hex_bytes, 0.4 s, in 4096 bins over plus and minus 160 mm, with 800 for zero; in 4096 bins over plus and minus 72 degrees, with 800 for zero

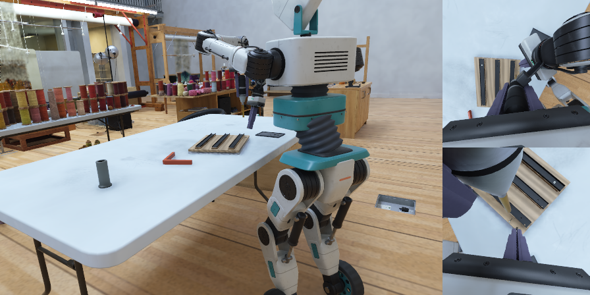R 143 335 1626, -27 95 -16, -35 6 93, 2. L 105 153 1591, 1 100 -1, 100 -1 -4, 37. Base. Camera 409, -1 26 96, 100 5 0

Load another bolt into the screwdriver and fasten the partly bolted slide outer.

7C68167C0843A737C6FFF8818358C78097FC87DEB9800800800
